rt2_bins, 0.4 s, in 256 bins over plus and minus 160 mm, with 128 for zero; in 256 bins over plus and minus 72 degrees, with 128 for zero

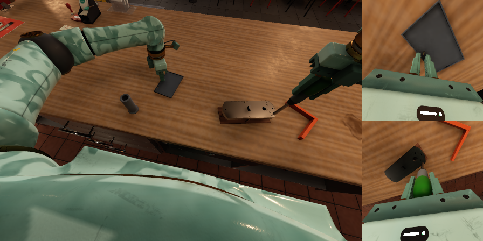R 465 -287 199, -1 0 -100, -13 -99 0, 35. L 580 206 28, 0 0 -100, -87 -50 0, 12. Base. Camera 172 13 482, 40 9 -91, 23 -97 0

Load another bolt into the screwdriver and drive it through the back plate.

0 128 128 126 128 127 129 197 131 127 124 128 128 128 255 128 128 128
